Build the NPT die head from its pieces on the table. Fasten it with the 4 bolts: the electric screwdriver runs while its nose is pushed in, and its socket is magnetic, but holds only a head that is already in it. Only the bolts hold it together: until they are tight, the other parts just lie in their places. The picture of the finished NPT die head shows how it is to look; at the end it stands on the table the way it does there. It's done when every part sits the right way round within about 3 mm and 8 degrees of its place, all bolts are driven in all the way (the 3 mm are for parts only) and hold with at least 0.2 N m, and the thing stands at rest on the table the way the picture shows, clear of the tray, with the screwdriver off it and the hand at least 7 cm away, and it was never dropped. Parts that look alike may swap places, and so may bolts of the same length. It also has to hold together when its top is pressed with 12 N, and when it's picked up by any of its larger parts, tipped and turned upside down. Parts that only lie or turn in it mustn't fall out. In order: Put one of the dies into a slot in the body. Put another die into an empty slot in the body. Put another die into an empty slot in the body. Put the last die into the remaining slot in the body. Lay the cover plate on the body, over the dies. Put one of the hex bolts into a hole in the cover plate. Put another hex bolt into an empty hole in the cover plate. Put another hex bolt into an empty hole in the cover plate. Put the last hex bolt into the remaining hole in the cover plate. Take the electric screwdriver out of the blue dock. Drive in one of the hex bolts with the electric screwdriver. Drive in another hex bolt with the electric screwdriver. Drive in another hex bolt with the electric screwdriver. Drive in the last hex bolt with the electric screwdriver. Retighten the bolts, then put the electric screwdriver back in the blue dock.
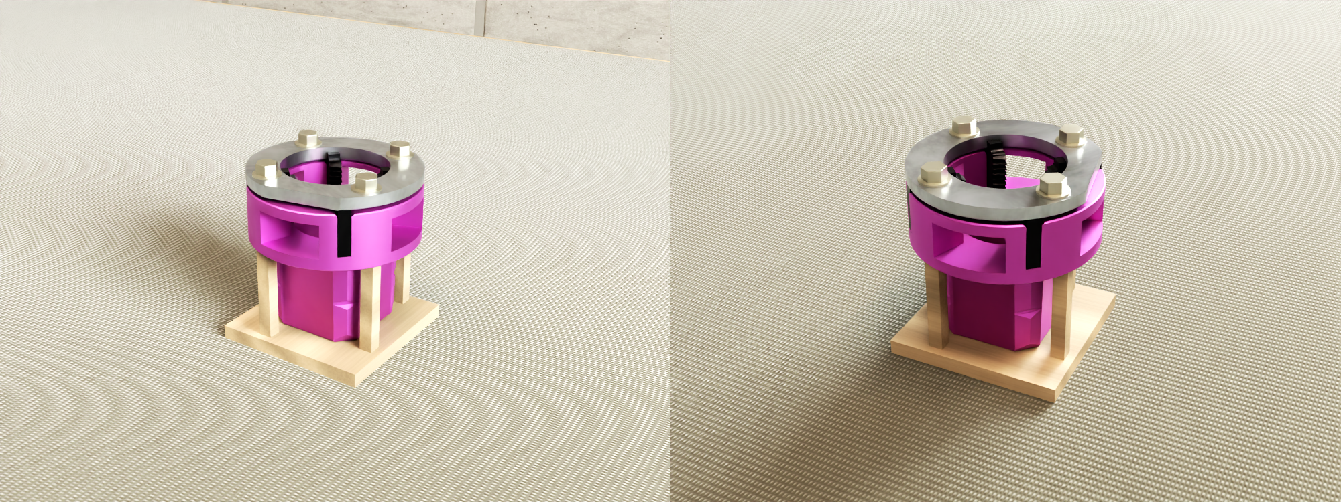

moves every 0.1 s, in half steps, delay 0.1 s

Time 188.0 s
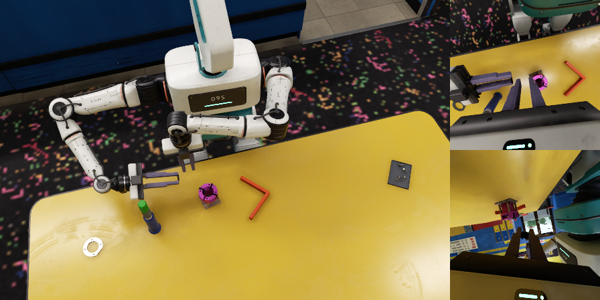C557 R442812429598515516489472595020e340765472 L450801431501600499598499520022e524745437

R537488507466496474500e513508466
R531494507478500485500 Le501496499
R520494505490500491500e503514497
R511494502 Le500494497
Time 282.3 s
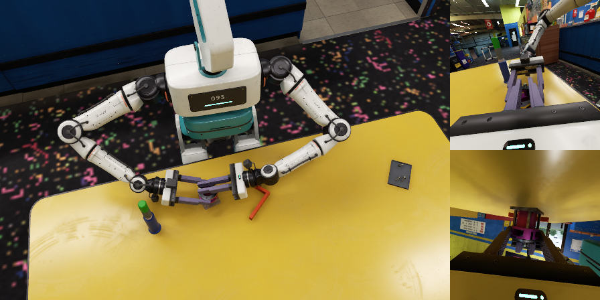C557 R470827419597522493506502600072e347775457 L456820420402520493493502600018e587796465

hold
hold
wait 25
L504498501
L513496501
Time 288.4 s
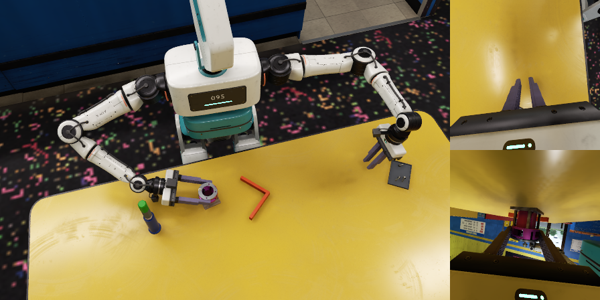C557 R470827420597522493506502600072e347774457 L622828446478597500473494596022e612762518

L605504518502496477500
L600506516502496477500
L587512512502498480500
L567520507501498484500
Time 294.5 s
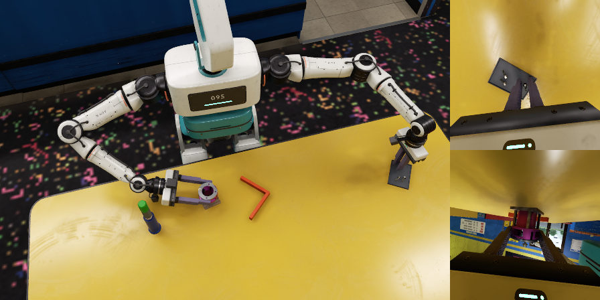C557 R470827420597522493506502600072e347774457 L653842450500600502468498595017e612765513

L500502500500500500500
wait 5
L500502500500500500483
hold
hold
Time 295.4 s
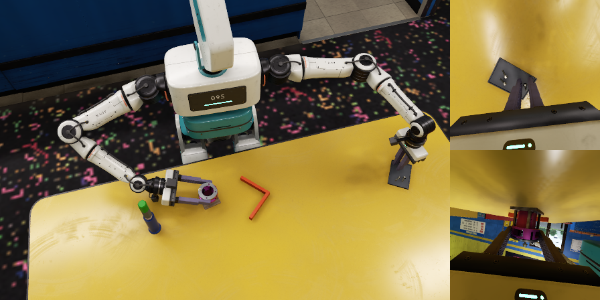C557 R470827420597522494506502600072e347774457 L653842450501600502468498595017e612765513

hold
hold
L501502499
hold
hold
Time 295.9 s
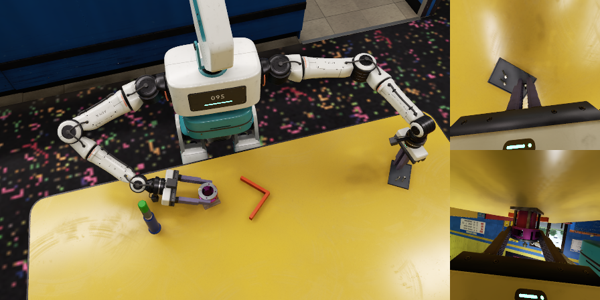C557 R470827420597522494506502600072e347774457 L653842450501600502468498595010e612765513

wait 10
L500498500
L500488500
L496476499499500501500
L489464498
L473460494497500506500
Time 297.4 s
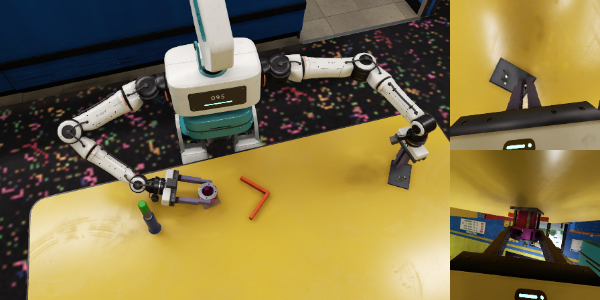C557 R470827420597522494506502600072e347774457 L652839450501600502468498595010e612764514

L452464491498502511500
L431472486496502516500
L413484482495500520500
L403490481495500523500
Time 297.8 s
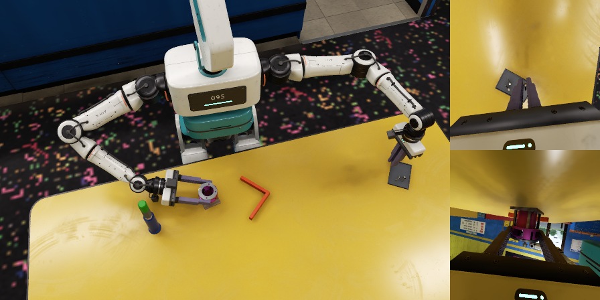C557 R470827420597522494506502600072e347774457 L642831448494600500469498595010e612762516

L397490481495502523500
L397490481495502523500
L397490479494502524500
L399490477494502524500
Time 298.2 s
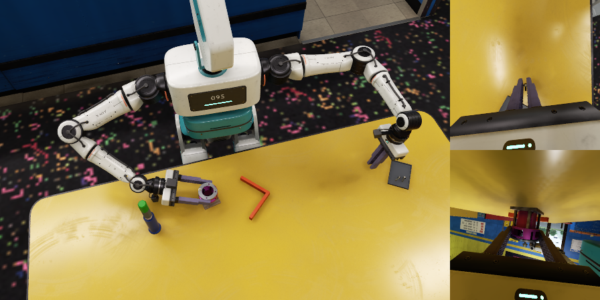C557 R470827420597522494506502600072e347774457 L619829444478597496470497595010e612761520

L397486476494502524500
L396482474494502524500
L396484474494502524500
L397486476494500524500
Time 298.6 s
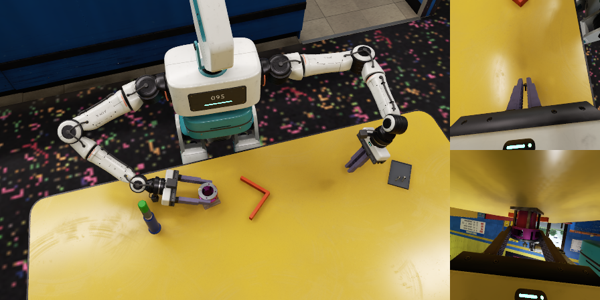C557 R470827420597522494506502600072e347774457 L596825439461592493472496596010e612761520

L399486477494500524500
L399486477492502523500
L397484476492502523500
L399482477494500521500
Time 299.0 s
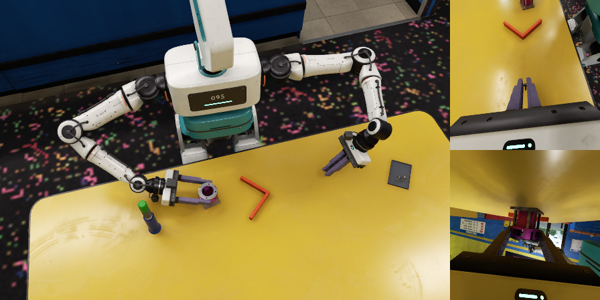C557 R470827420597522494506502600072e347774457 L573822434446583489474496596010e612762518

L402484480494500521500
L404486480492502523500
L407486480492502523500
L404484480494500524500e500508473
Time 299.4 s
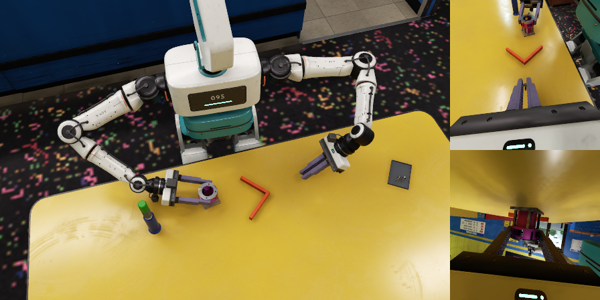C557 R470827420597522494506502600072e347774457 L550818429432572486475496597010e612764514

L399482480494500524500
L396482480494500521500
L396484480492500520500
L399486477491500522500e494524454
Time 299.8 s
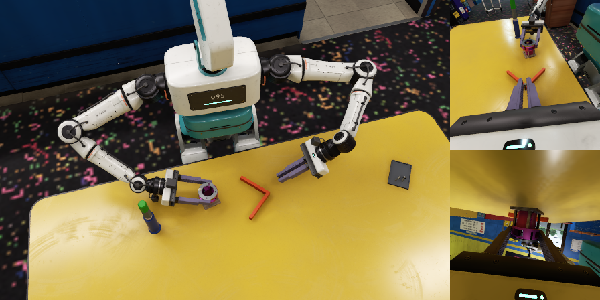C557 R470827420597522494506502600072e347774457 L528814425421559484477496597010e612768507

L401486477492500523500
L403484478492500523500
L403484481492500523500
L404484483492500520500
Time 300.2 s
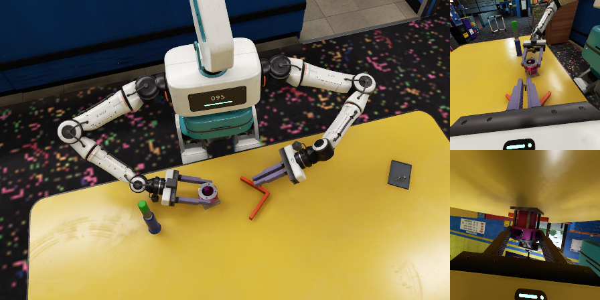C557 R470827420597522494506502600072e347774457 L505811420412544481478497597010e609774495

L404484483492500520500
L406488481492500520500
L413494482495500517500
L424502485496500513500e464532450
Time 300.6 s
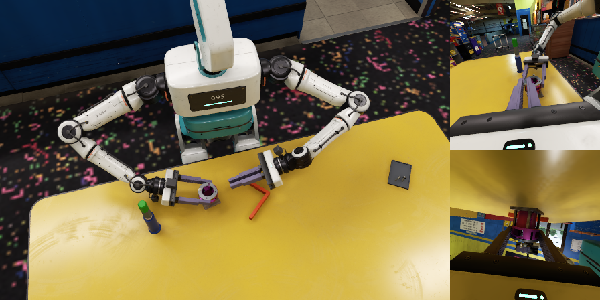C557 R470827420597522494506502600072e347774457 L483807417406528480479498598010e603784483

L437512483496498507500
L448518482497498503500
L457524488
L467524491500500500500
